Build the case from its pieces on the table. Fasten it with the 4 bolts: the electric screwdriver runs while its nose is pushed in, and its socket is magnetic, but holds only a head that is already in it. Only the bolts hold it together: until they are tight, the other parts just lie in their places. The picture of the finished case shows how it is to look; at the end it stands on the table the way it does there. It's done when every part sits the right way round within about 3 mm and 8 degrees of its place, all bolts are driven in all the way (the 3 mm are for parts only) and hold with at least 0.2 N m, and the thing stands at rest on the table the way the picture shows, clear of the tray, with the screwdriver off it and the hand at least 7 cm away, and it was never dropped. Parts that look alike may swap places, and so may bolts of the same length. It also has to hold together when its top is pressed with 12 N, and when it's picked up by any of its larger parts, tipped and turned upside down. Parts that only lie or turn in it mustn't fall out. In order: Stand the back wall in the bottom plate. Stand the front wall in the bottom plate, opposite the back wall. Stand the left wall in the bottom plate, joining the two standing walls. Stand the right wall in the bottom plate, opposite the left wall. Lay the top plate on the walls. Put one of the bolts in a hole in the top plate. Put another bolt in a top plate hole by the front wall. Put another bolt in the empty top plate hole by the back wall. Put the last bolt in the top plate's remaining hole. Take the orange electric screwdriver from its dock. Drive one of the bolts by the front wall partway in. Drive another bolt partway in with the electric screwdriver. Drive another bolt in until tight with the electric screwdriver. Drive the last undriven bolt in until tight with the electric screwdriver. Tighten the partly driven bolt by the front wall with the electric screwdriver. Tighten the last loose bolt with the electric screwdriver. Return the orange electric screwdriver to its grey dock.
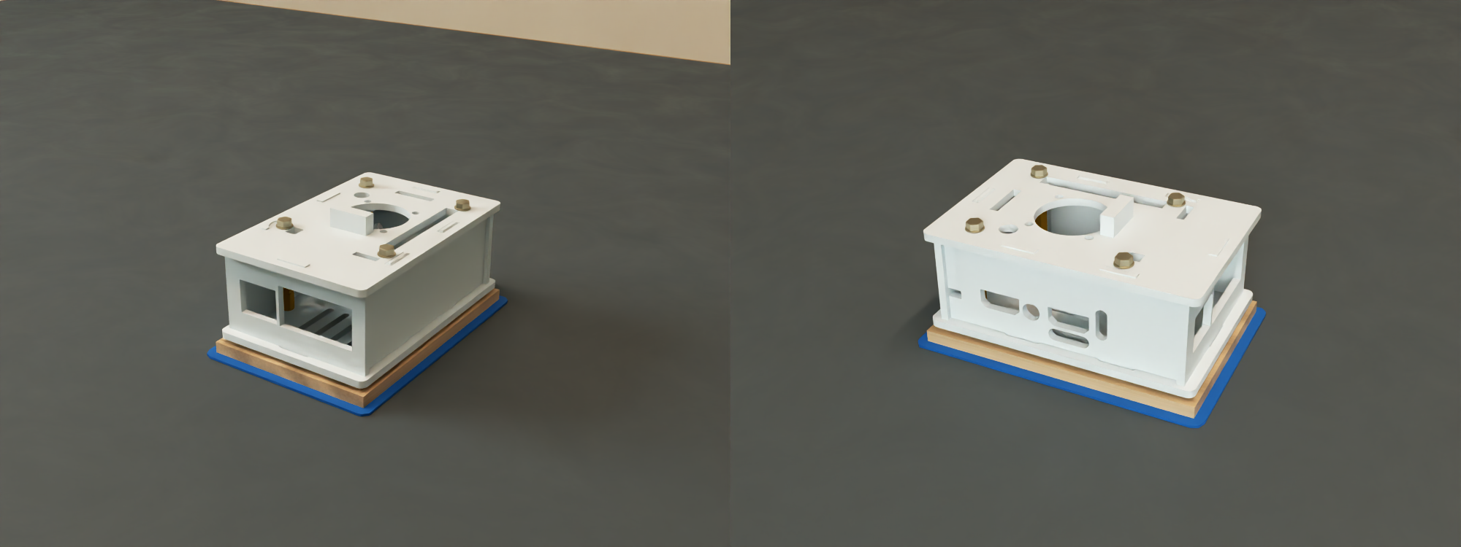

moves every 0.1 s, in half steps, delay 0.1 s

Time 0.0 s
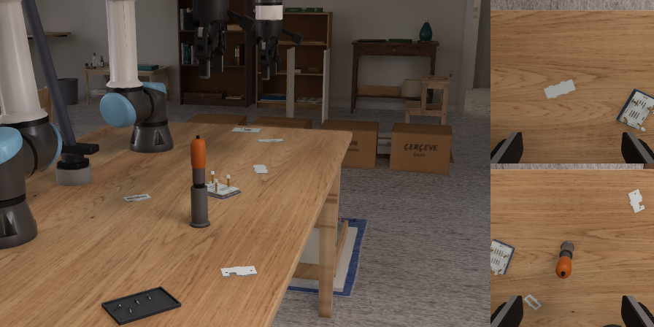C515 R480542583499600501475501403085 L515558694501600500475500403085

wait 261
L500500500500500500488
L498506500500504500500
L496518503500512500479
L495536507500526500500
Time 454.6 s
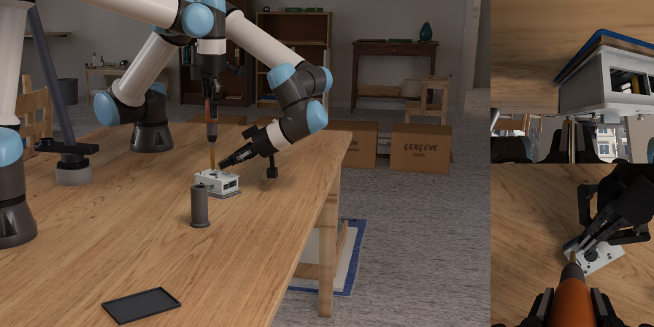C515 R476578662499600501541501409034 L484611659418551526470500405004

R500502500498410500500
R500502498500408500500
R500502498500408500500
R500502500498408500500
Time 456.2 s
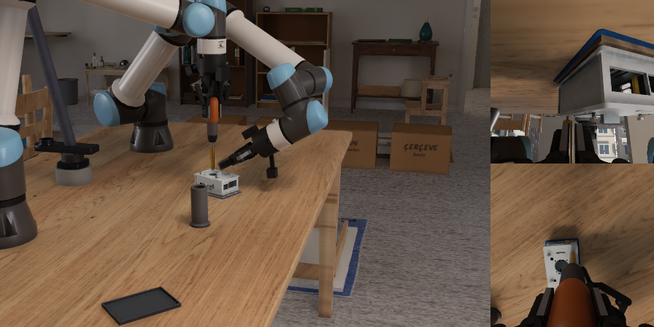C515 R476578662499600500570501572034 L484611659418551526470500405004

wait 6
R498498500
hold
R500498500
R500500500
hold
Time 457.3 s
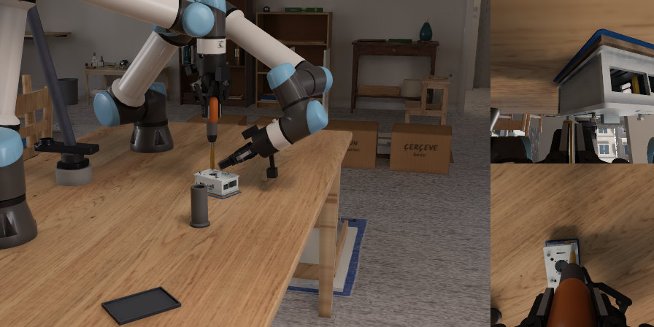C515 R476578662499600500570501572034 L484611659418551526470500405004

R500502500
hold
hold
hold
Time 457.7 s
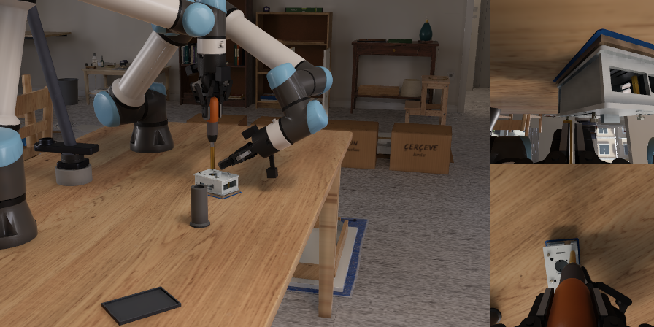C515 R476578662499600500570501571034 L484611659418551526470500405004

hold
hold
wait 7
R500504500
R500506500
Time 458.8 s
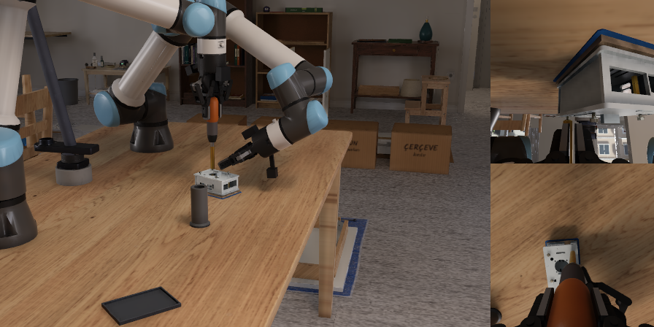C515 R476578662499600500570501571034 L484611659418551526470500405004

R500508500
R498508500
hold
R498506500
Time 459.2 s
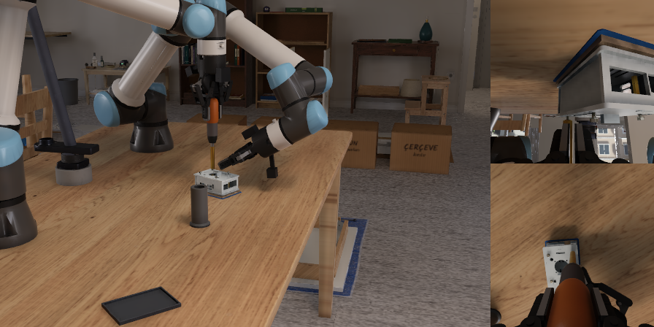C515 R476578662499600500570501571034 L484611659418551526470500405004

R500508500
hold
hold
hold
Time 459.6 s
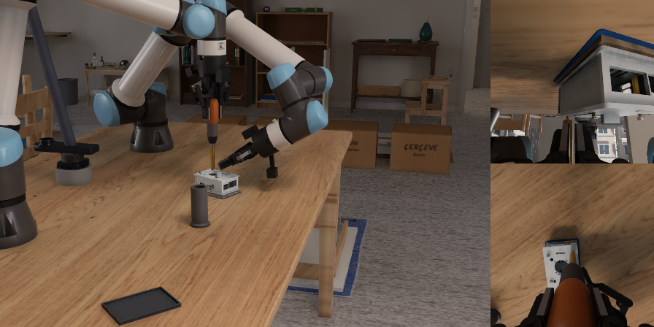C515 R476579662499600500570501571034 L484611659418551526470500405004

hold
hold
hold
hold
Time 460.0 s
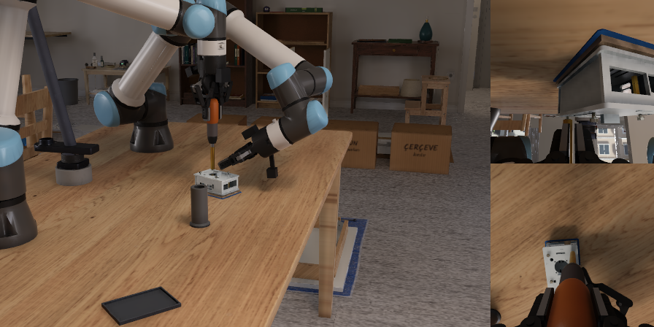C515 R476579662499600500570501571034 L484611659418551526470500405004

hold
R498504500
R498500500
R498498500
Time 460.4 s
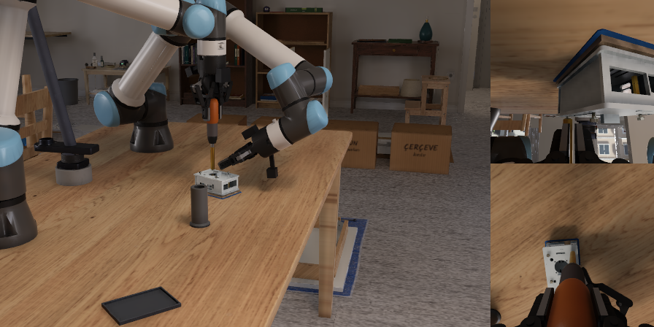C515 R476578662499600500570501571034 L484611659418551526470500405004

R500498500
hold
hold
hold
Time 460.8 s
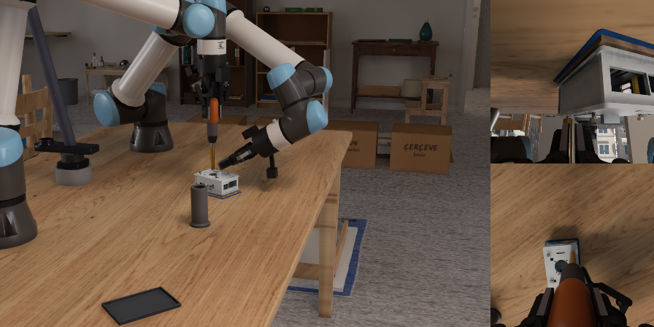C515 R476578662499600500570501571034 L484611659418551526470500405004

hold
hold
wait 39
L500502500
R500498500 L498506498
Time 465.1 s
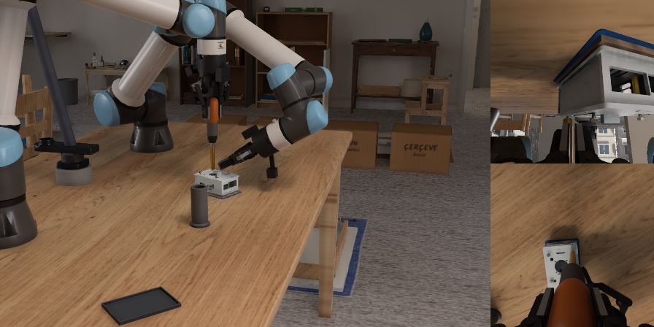C515 R476578662499600500570501571034 L484612659418551526470500405004

L498508498
R500496500 L498510500
R500494500 L500508500
R500492500
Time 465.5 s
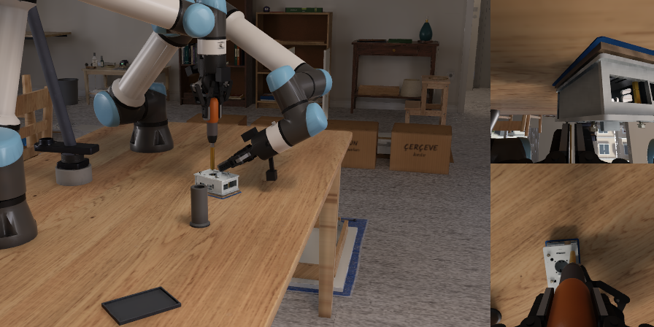C515 R476578662499600500570501571034 L483613659418551526470500405004

R500488500 L500504500
R500488500
R502488500
R502490498500502500500
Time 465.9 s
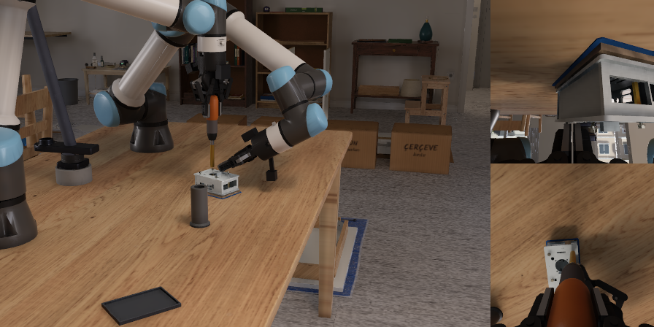C515 R476576662498600500570501571034 L483613659418550526470500405001

R499494496500512500500 L500500498
R495498497500522500500 L498496498
R493500493500538500500 L495488493
R490500489500556500500 L490482487
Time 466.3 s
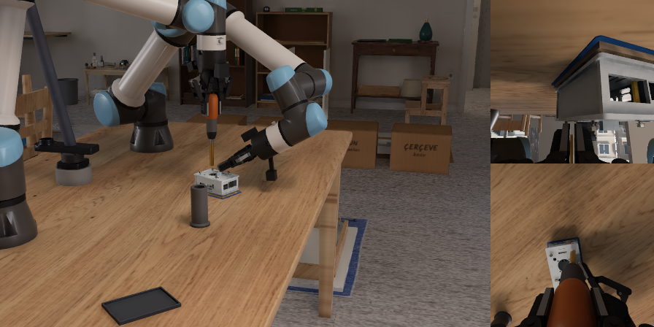C515 R475575661499600500581501558034 L483612658418551526470500405004

R488498486500570500500 L480480477
R485498484498578500500 L473484466
R485498482498580500500 L468492462
R485498482500582502500 L468502462
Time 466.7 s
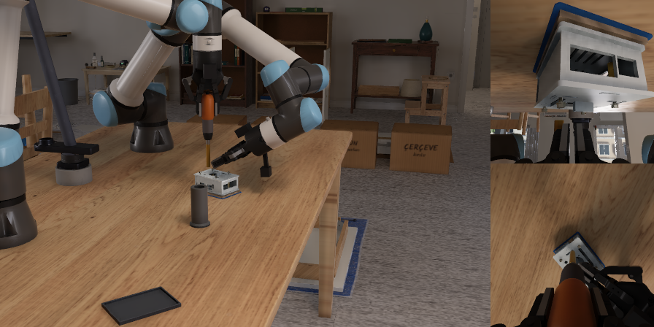C515 R472576658498600500600502504034 L477609651418551526470500405004

R487496484500580500500 L476510473
R487498484500580500500 L487514484
R488500486500572500500 L495512493
R490498487500560500500 L500510498
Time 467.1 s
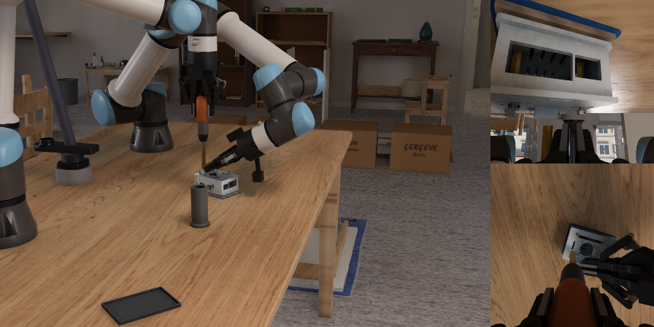C515 R470575654499600501585502448034 L474611647418551526470500405004

R493498491498542502500
R495498495500526502500
R498498498500512500500
hold
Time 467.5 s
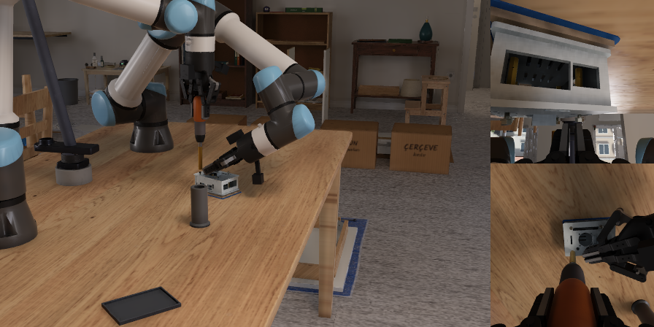C515 R468575653498600501572502430034 L474612647418551526470500405004

R500498500 L500500500
R500498500500500500500
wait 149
R500500500
R498504500
R498506500
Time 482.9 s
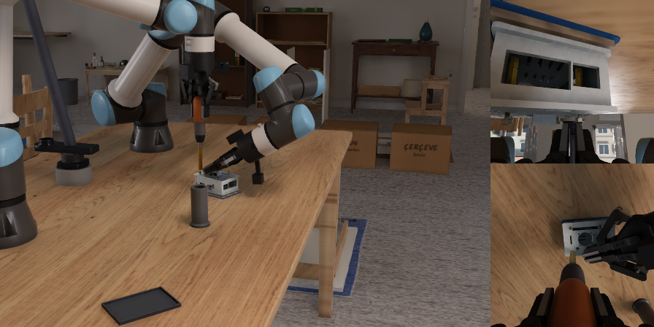C515 R468576653498600500572502430034 L474612647418551526470500405004

R500504500
R502504500
hold
R500502500
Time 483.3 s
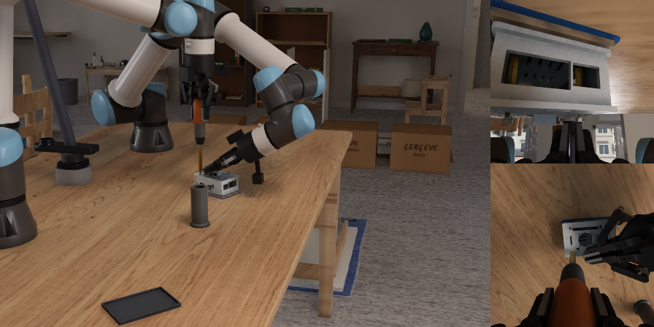C515 R468577653498600500572502430034 L474612647418551526470500405004

R498500502
hold
R498500500
R498500498
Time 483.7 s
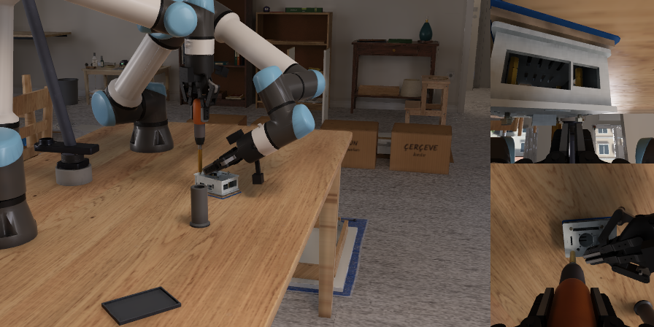C515 R468577653498600500572501430034 L474612647418551526470500405004

R500500498
hold
R502502500
hold
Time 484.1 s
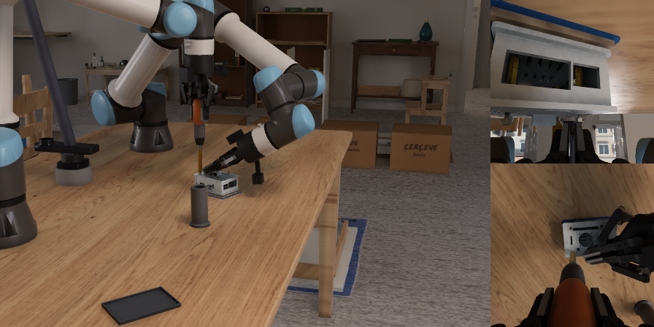C515 R468577653498600500572502430034 L474612647418551526470500405004

hold
hold
hold
hold
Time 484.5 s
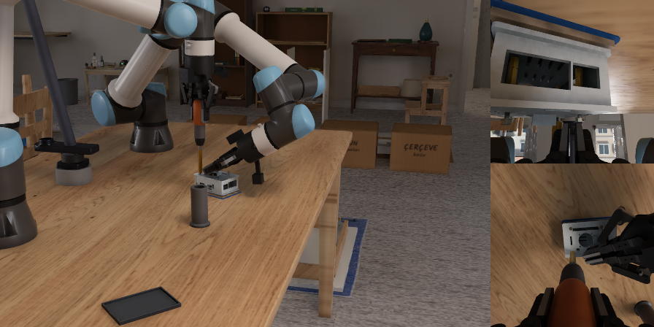C515 R468578653498600500572502430034 L474612647418551526470500405004

hold
hold
hold
hold
hold
hold
hold
hold
R500500500
R500502500
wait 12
R500504500
R500506498
